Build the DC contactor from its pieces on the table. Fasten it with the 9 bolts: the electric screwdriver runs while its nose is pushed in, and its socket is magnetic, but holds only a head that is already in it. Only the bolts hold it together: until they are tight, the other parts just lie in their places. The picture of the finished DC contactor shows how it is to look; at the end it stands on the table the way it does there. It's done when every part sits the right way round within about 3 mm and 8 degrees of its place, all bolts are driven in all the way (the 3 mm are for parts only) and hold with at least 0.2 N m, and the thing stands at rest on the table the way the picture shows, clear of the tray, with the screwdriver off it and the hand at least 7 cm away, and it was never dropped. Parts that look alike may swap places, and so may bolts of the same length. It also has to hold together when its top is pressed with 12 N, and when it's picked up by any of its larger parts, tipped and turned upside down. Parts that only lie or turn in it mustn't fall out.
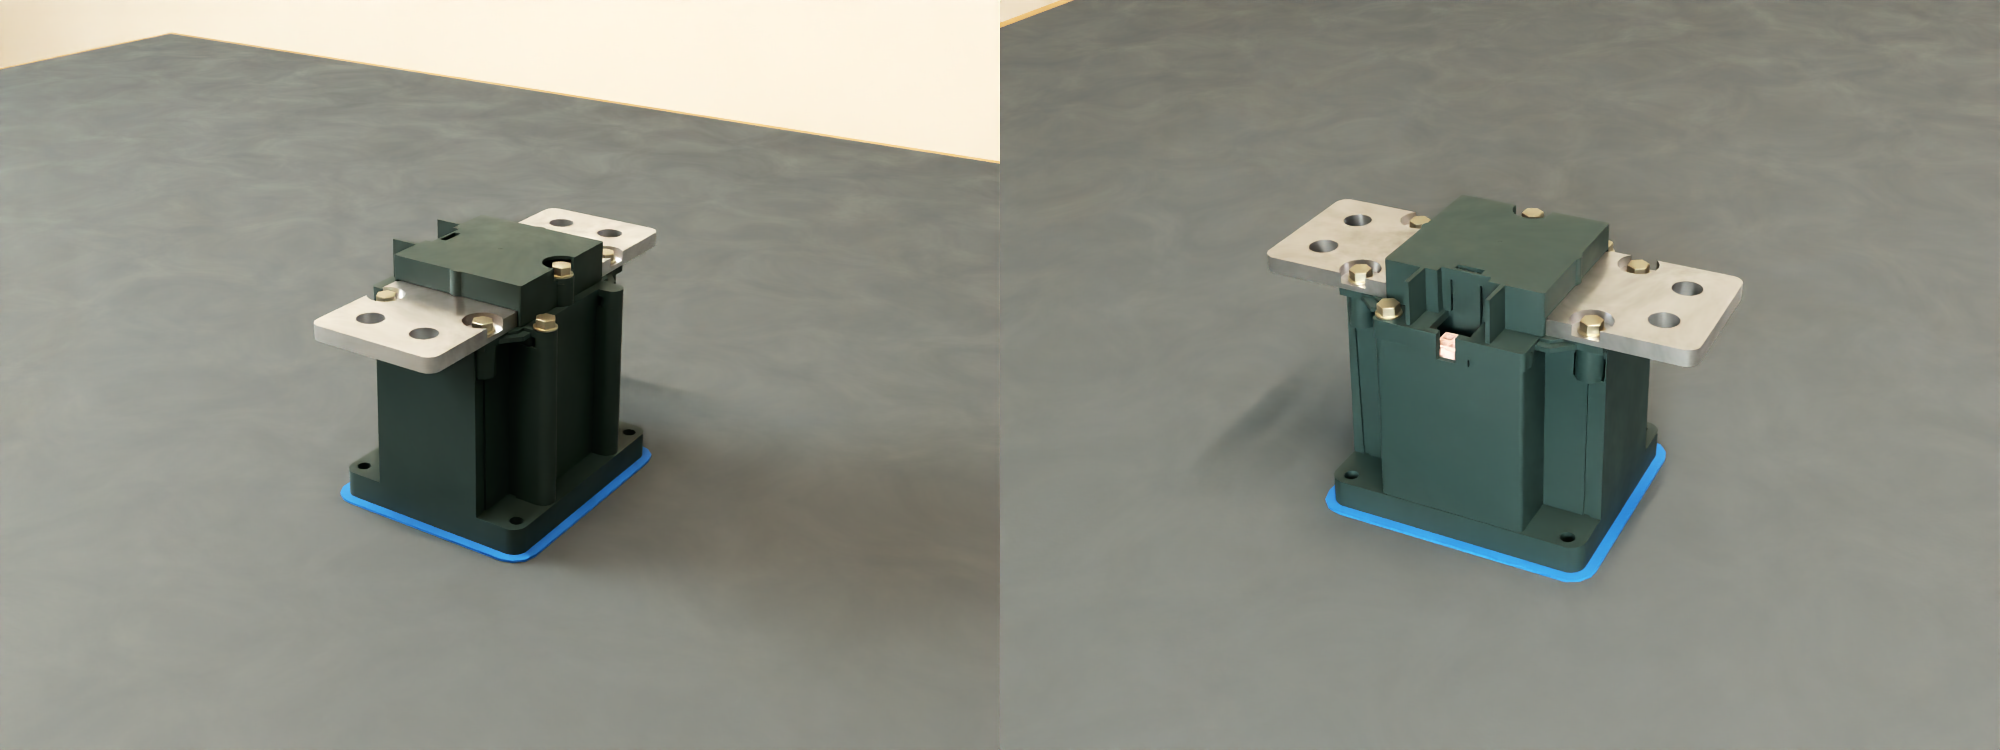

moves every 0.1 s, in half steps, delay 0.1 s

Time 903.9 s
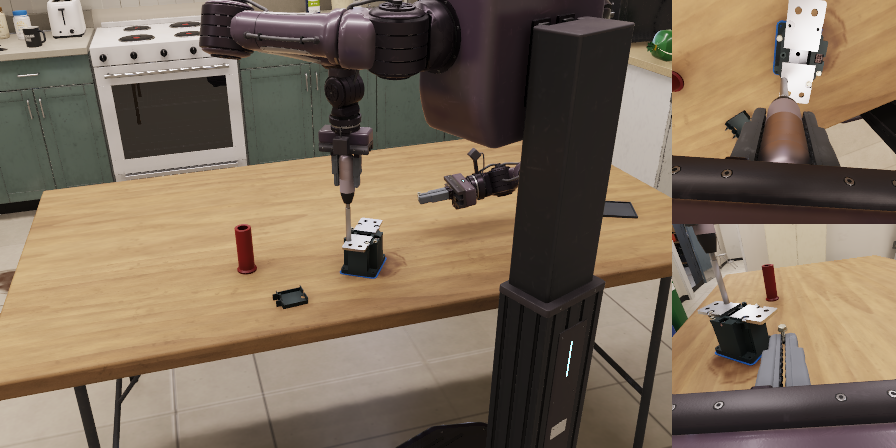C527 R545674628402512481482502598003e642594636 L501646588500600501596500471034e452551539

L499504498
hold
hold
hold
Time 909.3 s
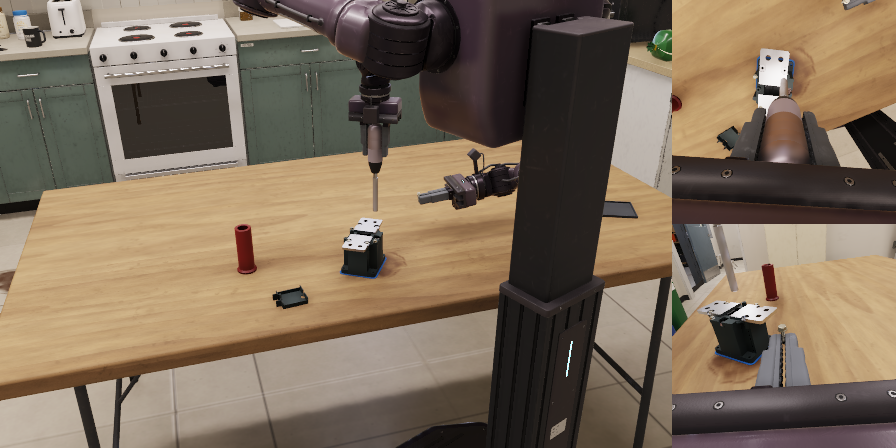C527 R545674628402512482482502598003e642594636 L520634606500600501596500471034e465536559

L577484565500500500500
L572482569
L567484565
L558486552
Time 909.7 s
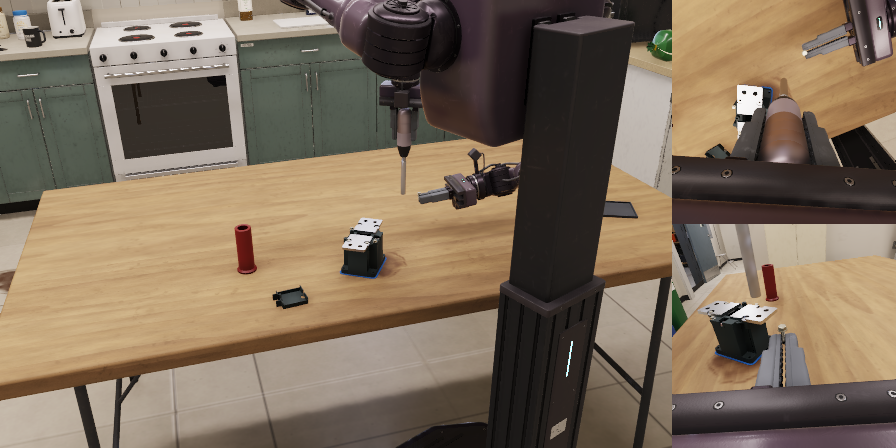C527 R546674628402512481482502598003e642594636 L537631621500600500596500471034e482536574

L545490537e556498527
L528494519
L515496507
L506498501
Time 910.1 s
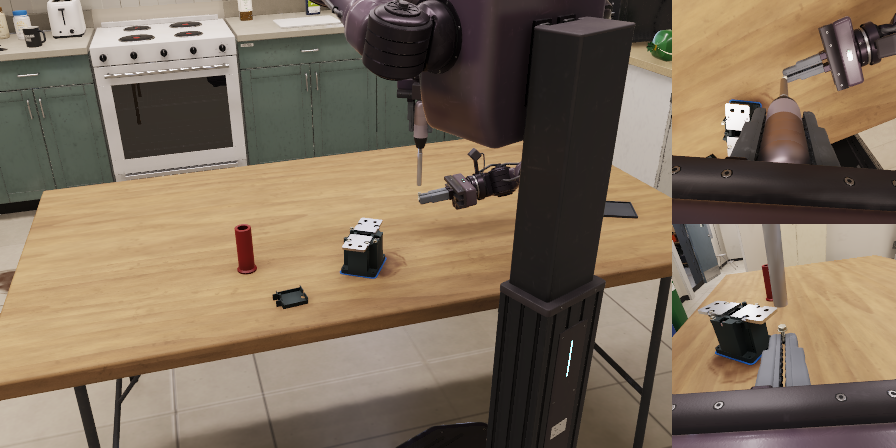C527 R546674628402512481482502598003e642594636 L546629629500600501596501471034e494536581

hold
hold
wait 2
L499496496
hold
